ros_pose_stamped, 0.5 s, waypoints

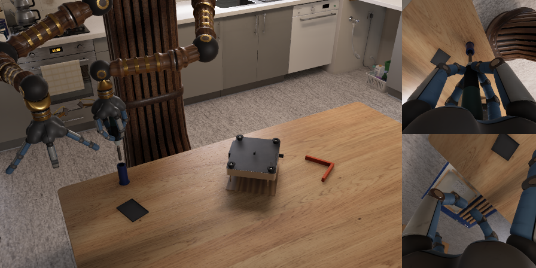R 599 -589 1059, -1 0 -100, 100 -2 -1, 16, tips 0 -18 163, 146 0 157, 0 17 163, -144 0 160. L 429 -340 1003, 1 2 -100, -97 -24 -1, 21, tips 0 20 177, 13 -9 176, -14 -21 177, -25 13 176. Base. Camera 1850 -609 1832, -78 36 -51, 44 90 -4
right_pose: {position: {x: 0.5986, y: -0.5887, z: 1.0591}, orientation: {x: -0.713, y: -0.701, z: 0.001, w: 0.002}}
right_gripper: {position: 0.0156}
right_thumb: {thumb_x: 0.0000, thumb_y: -0.0179, thumb_z: 0.1628}
right_index: {index_x: 0.1462, index_y: 0.0000, index_z: 0.1574}
right_middle: {middle_x: 0.0005, middle_y: 0.0173, middle_z: 0.1627}
right_ring: {ring_x: -0.1437, ring_y: 0.0001, ring_z: 0.1597}
left_pose: {position: {x: 0.4290, y: -0.3400, z: 1.0034}, orientation: {x: -0.788, y: 0.616, z: 0.004, w: 0.012}}
left_gripper: {position: 0.0215}
left_thumb: {thumb_x: 0.0000, thumb_y: 0.0198, thumb_z: 0.1769}
left_index: {index_x: 0.0127, index_y: -0.0093, index_z: 0.1756}
left_middle: {middle_x: -0.0136, middle_y: -0.0213, middle_z: 0.1770}
left_ring: {ring_x: -0.0248, ring_y: 0.0130, ring_z: 0.1759}
base: {forward: 0.0000, left: 0.0000, turn_left: 0.000}

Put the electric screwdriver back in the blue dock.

right_pose: {position: {x: 0.5986, y: -0.5891, z: 1.0589}, orientation: {x: -0.713, y: -0.701, z: -0.004, w: 0.005}}
right_gripper: {position: 0.0151}
right_thumb: {thumb_x: 0.0000, thumb_y: -0.0172, thumb_z: 0.1623}
right_index: {index_x: 0.1457, index_y: 0.0000, index_z: 0.1575}
right_middle: {middle_x: 0.0004, middle_y: 0.0172, middle_z: 0.1627}
right_ring: {ring_x: -0.1464, ring_y: 0.0001, ring_z: 0.1571}
left_pose: {position: {x: 0.4272, y: -0.3391, z: 0.9854}, orientation: {x: -0.788, y: 0.616, z: 0.003, w: 0.011}}
left_gripper: {position: 0.0063}
left_thumb: {thumb_x: 0.0010, thumb_y: -0.0011, thumb_z: 0.1639}
left_index: {index_x: -0.0160, index_y: -0.0002, index_z: 0.1543}
left_middle: {middle_x: -0.0034, middle_y: 0.0137, middle_z: 0.1540}
left_ring: {ring_x: 0.0059, ring_y: 0.0017, ring_z: 0.1570}
base: {forward: 0.0000, left: -0.0001, turn_left: 0.000}
